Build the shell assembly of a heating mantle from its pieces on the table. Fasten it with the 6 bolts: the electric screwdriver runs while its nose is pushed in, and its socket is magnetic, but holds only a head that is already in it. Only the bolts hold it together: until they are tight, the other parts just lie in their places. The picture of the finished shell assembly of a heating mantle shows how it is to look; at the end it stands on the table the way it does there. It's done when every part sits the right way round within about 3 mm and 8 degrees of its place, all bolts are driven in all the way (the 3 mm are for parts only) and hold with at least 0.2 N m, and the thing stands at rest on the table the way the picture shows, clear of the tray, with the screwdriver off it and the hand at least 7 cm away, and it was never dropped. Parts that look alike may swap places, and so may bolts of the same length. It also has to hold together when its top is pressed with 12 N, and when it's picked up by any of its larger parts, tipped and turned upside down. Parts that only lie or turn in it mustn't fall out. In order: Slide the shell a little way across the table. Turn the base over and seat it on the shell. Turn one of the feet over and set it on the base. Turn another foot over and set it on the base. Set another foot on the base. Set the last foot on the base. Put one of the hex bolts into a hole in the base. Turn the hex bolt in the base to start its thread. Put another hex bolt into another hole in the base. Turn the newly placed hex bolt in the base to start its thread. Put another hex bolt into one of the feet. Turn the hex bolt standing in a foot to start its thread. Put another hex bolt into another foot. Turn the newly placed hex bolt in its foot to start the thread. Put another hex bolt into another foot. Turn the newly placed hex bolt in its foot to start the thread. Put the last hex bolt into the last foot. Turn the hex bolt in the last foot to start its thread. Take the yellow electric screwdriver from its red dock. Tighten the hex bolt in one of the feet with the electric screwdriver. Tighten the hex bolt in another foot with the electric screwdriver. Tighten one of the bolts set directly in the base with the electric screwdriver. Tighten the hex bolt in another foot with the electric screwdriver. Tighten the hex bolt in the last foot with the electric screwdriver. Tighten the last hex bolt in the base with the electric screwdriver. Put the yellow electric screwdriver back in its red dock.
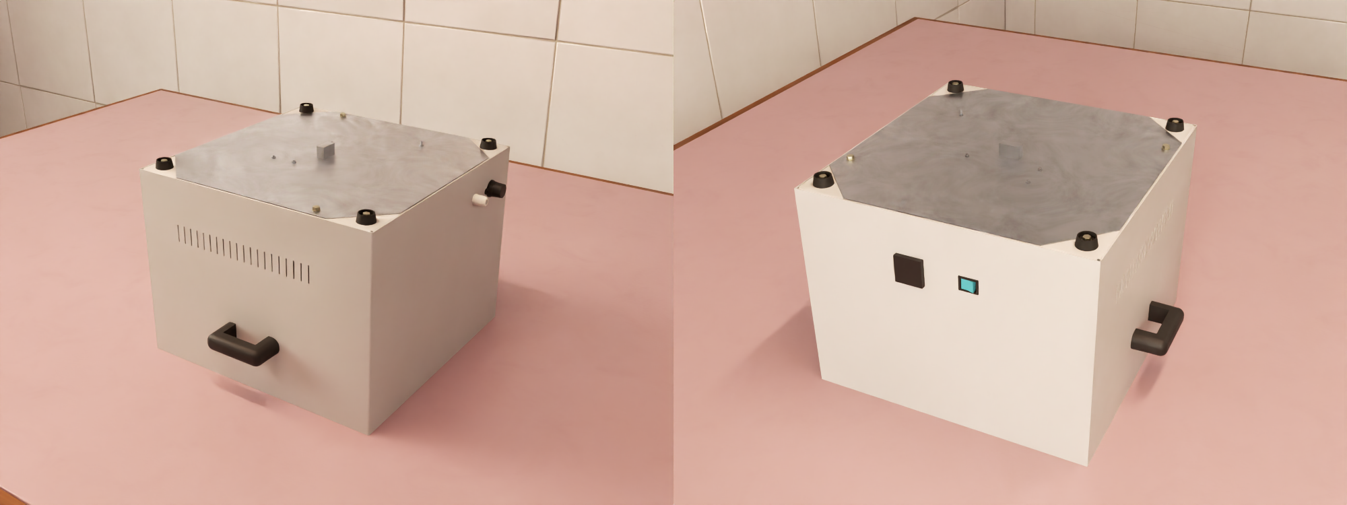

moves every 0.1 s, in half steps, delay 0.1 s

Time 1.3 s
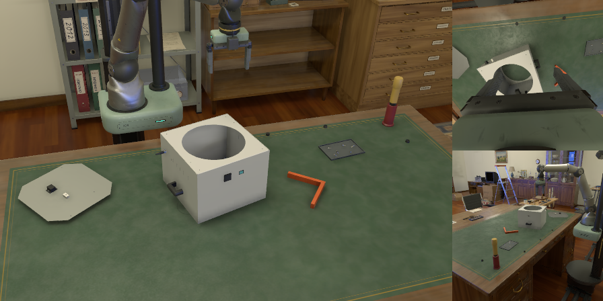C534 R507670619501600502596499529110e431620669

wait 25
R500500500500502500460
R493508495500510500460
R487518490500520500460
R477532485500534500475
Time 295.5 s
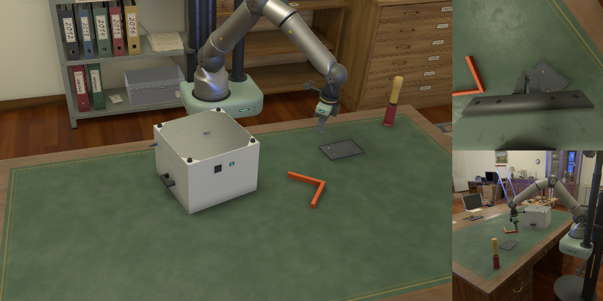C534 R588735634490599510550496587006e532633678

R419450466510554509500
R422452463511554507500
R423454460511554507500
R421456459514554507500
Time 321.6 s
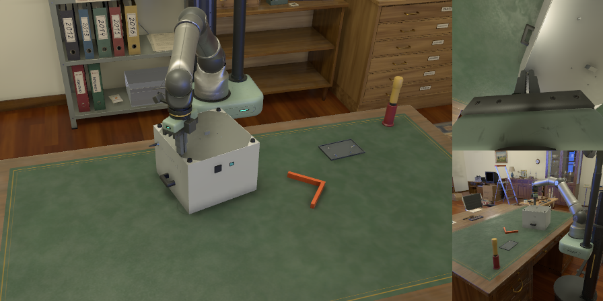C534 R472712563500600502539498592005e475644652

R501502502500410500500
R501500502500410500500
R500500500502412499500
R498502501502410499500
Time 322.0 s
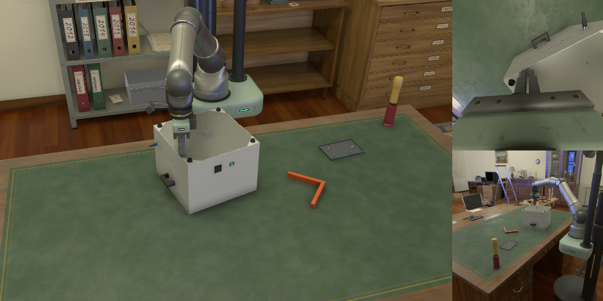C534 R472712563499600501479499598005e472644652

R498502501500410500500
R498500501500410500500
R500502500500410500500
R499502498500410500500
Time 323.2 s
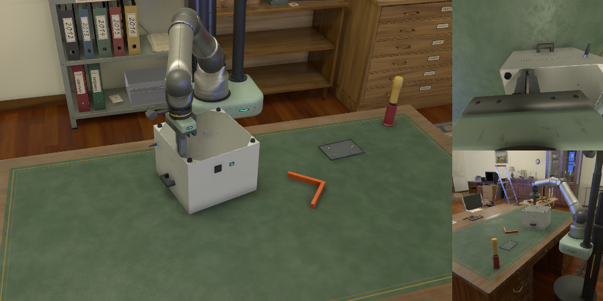C534 R472712563499600501463499593005e472645652

R500502500500592500500
R500502500502592499500
R500502500503592500500
R500502500501592502500
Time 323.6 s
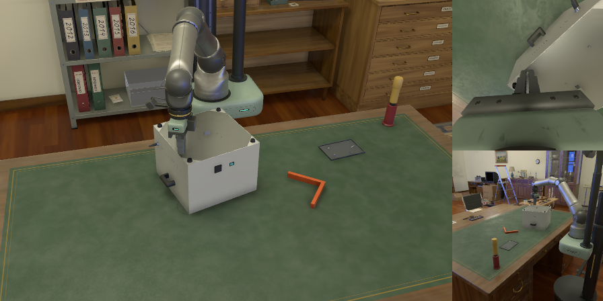C534 R472712563500600502524498597005e475644652

R500502500498592501500
R500502500500592500500
R500502500502592499500
R500502500500592500500
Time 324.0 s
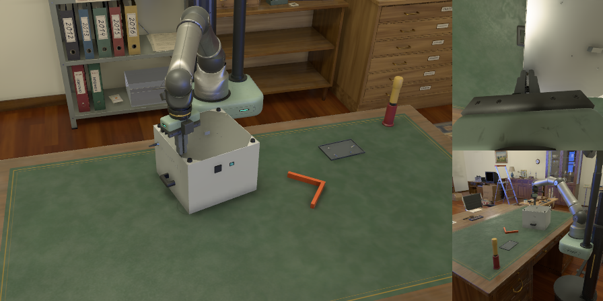C534 R472712563501600502582498558005e479643652

R500502500500592500500
R500502500500592500500
R500502500500592500500
R500502500500592500500
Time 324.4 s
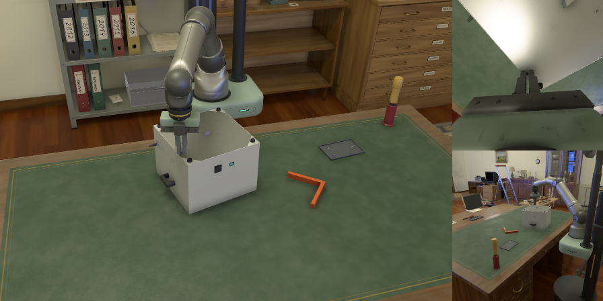C534 R472712562502600500598498482005e484643652

R499502498500592500500
R499502498500592500500
R499502498500592500500
R499502498500592500500
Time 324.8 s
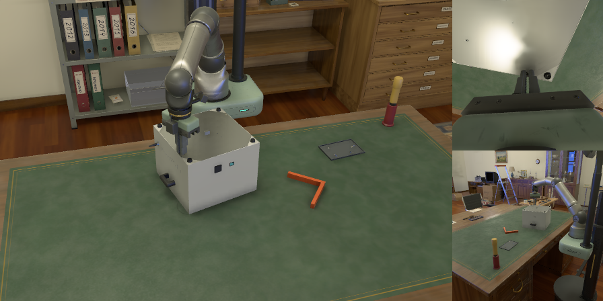C534 R472712562502600500569498428005e487643651

R499502498500592500500
R499502498501592502500
R499502498501592502500
R499502498498592501500
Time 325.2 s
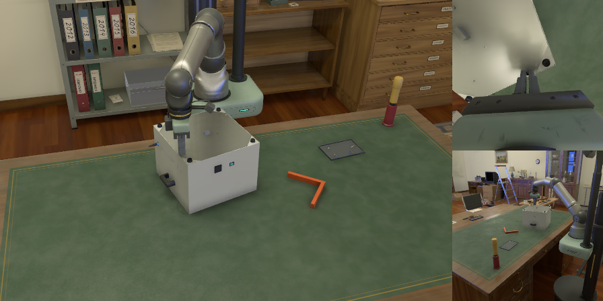C534 R472712562502600499497499400005e491645650

R499502498498592501500
R500502500500592500500
R500502500500592500500
R500502500500592500500
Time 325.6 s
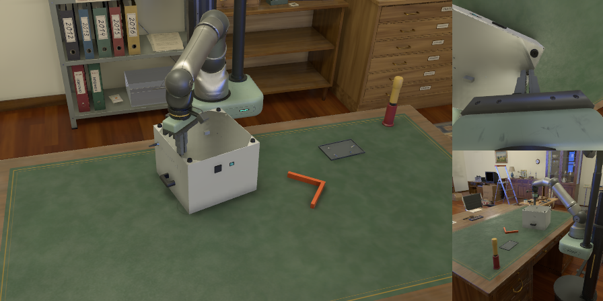C534 R472712562501600499439499421005e494645650

R500502500501592502500
R500502500501592502500
R500502500500586500500
R500502500500552500500
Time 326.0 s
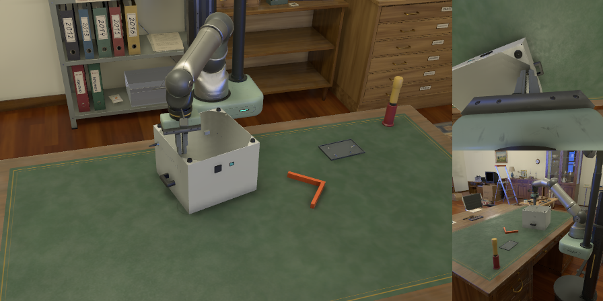C534 R471712562499600499402499480005e498647649

R500502500500518500500
hold
hold
Re509504498
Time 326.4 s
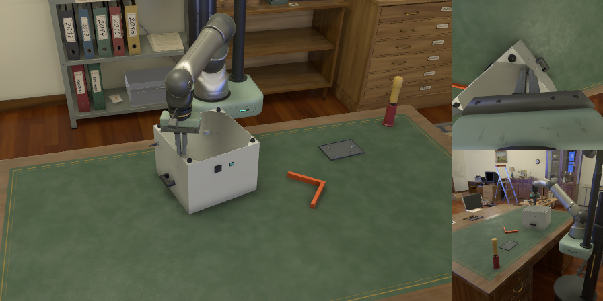C534 R471712562499600499400499504005e499647648

R500502500500498500490
R500498500
R500496500
R500494500
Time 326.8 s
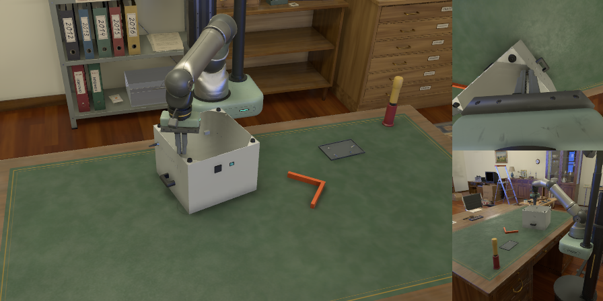C534 R471712562499600499400500504005e500648648

hold
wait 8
R500494500500500500515
R500494500500500500513
hold
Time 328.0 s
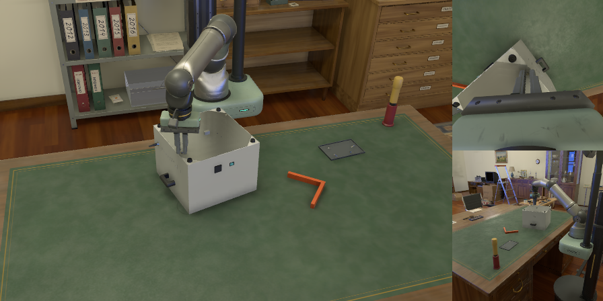C534 R471712562499600499400499503018e500648648

hold
hold
R500494500
R500482500
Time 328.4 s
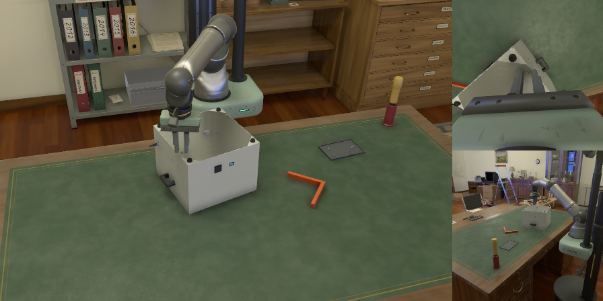C534 R471711562499600499400499503018e500648648

R500474500
R500472500
R500480500
hold
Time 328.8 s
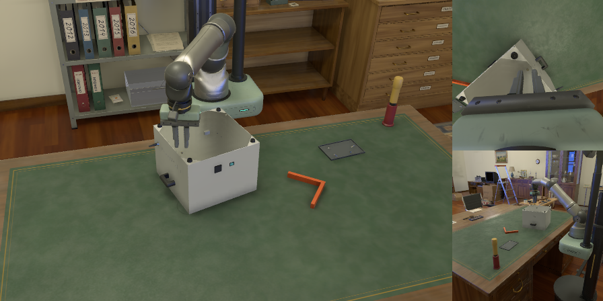C534 R471706562499600499400499503018e499647648

R500498500
hold
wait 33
R505498503500496500505
R516494510500486500500
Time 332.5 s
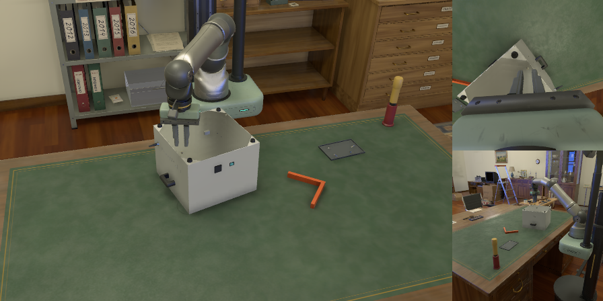C534 R471705562499600499400499503018e499647648

R532486520498474501497
R550480532498460501500
R563478538500448500500
R567484540500442500500
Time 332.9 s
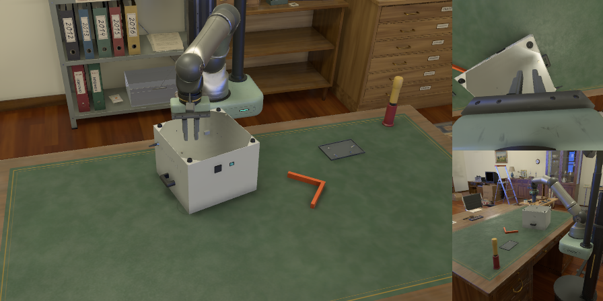C534 R480702568499600498402499478020e503641654

R570488541500442500500
R571490545500440500500
R570494543500440500500
R570498543500440500500
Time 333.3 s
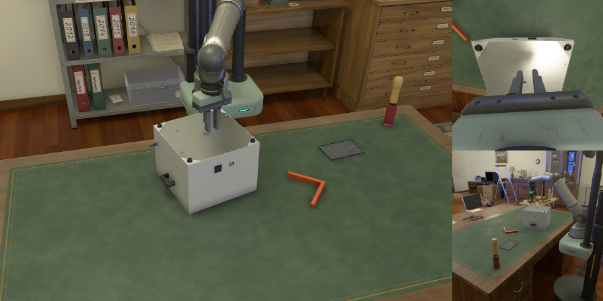C534 R496699577500600497422498437020e508632666

R573504541502440499500
R572506539500440497500
R572510539500440497500
R573512541500440500500
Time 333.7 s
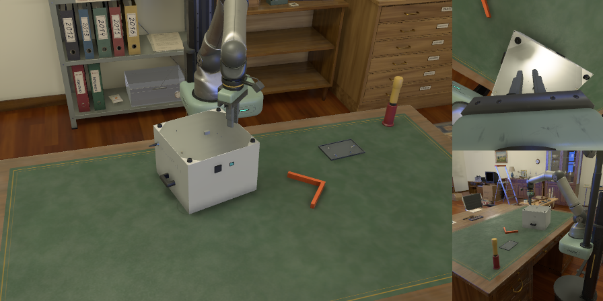C534 R512700585502600498459499409020e510627675

R572516539500440500500
R573520541502440499500
R571524542502442499500
R572528539502442499500
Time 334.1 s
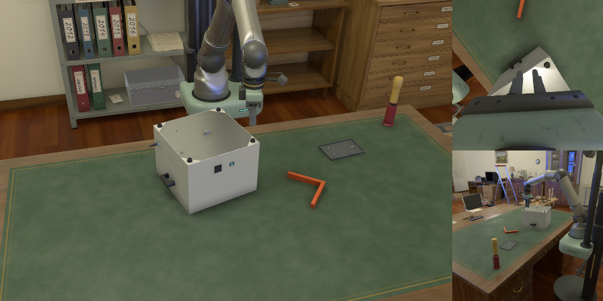C534 R528704594503600499504499400020e511624681

R571528535499440498500
R571532535500440497500
R569534533502440499500
R569538533502440499500
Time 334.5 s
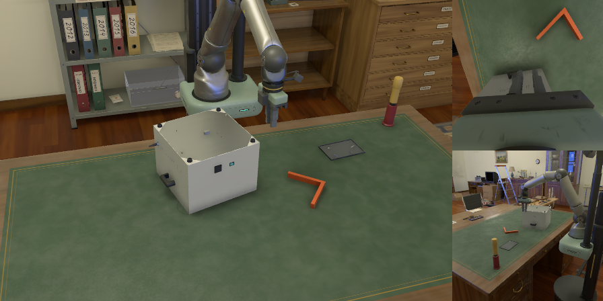C534 R544711603505600501549499413020e514623683

R569540533502440499500
R568538535500440500500
R567540533502440499500
R565542534502440499500
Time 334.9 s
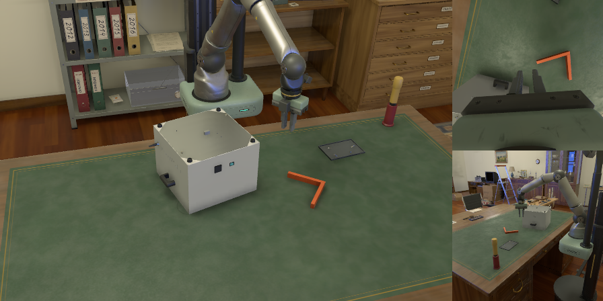C534 R562721611504600504586499449020e519626681

R565544532502442499500
R567542533502442499500
R567542533500440500500
R565542532500440500500
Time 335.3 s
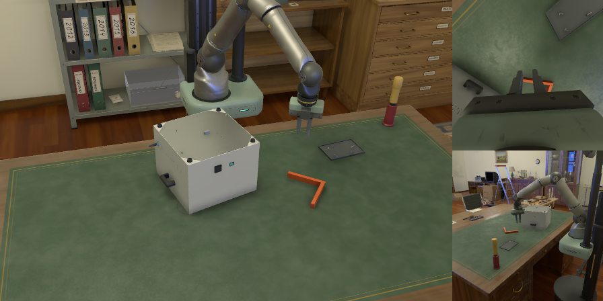C534 R574730617502600506599499487020e524629679

R564544530502440499500
R562546531502440499500
R564548533502440499500
R565546532500440500500
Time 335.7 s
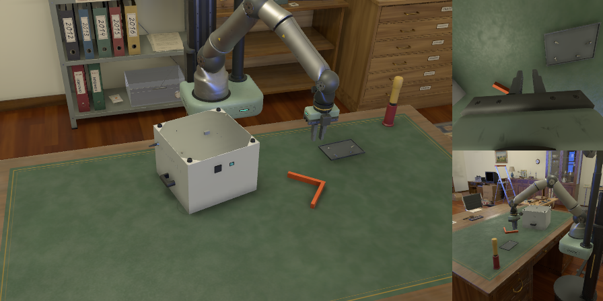C534 R589739625499600507594498534020e531635675

R561546527501444502500
R557544528501446502500
R546540521500454500500
R533526514500470500500
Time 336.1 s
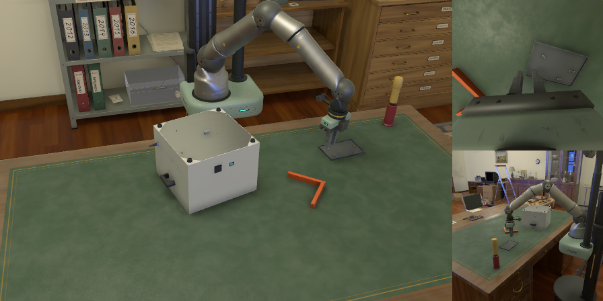C534 R602750631495600507571498570020e540643671

R520514509500482500500
R509506505
hold
hold
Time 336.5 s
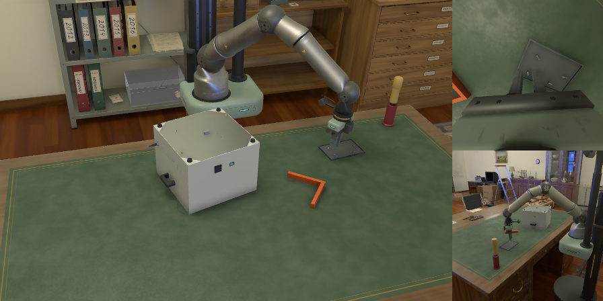C534 R606753633494600506563498578020e543647671

hold
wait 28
R500500500500500500490
R500508500501496502500
R500518500504494505500
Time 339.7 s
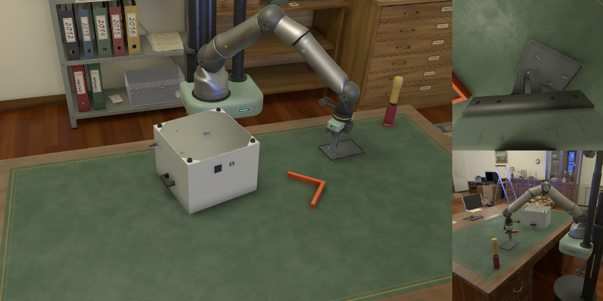C534 R606753633494600507563498578009e543647671

R502524499506492508500
R502524499506492508500
R500524500504494505500
R500518500
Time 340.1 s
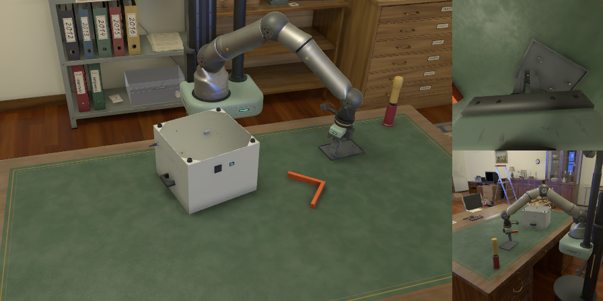C534 R606758633489599510558498581009e546652668

R500514500
R502510499
hold
hold
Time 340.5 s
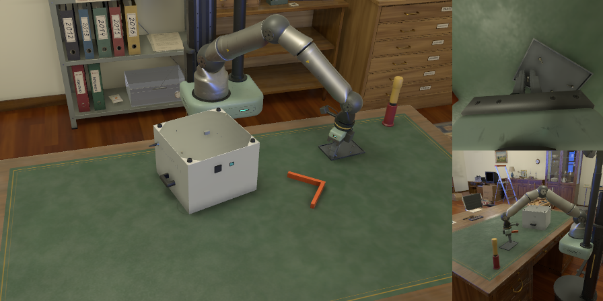C534 R606761633489599510558498582009e547654667

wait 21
R498500501
hold
hold
R498502501
hold
hold
R500502500
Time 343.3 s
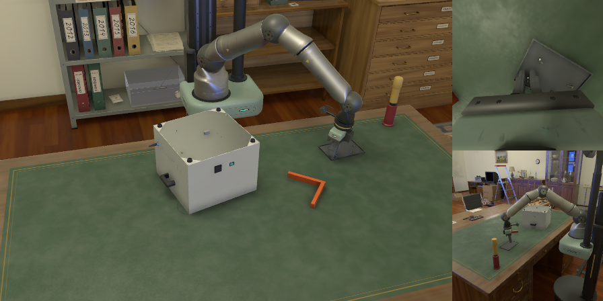C534 R606761633489599510558498582009e547654667

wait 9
R500502500500500500491
hold
hold
hold
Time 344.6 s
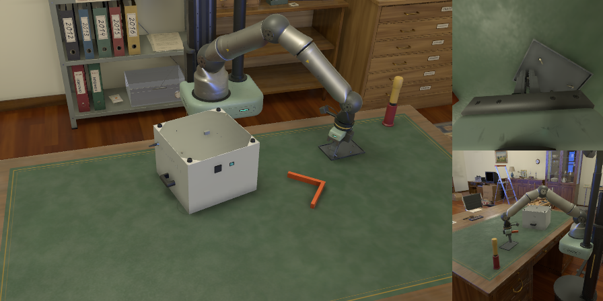C534 R606761633489599510558498582006e547654667

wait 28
R500500500
R498490501
R496476501501500502500
R477462501505496506500
R452456498512490514500
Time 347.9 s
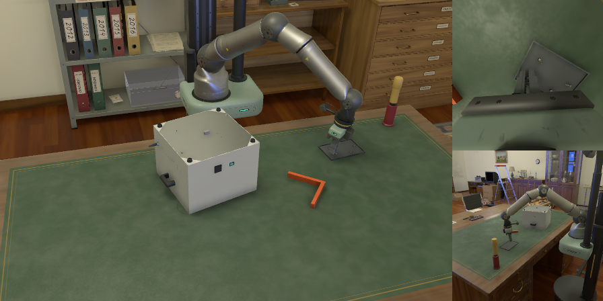C534 R605757633488599511557498582006e546652668

R429452499518484522500
R416450499522482526500
R408450499520482530500
R404450497520480533500
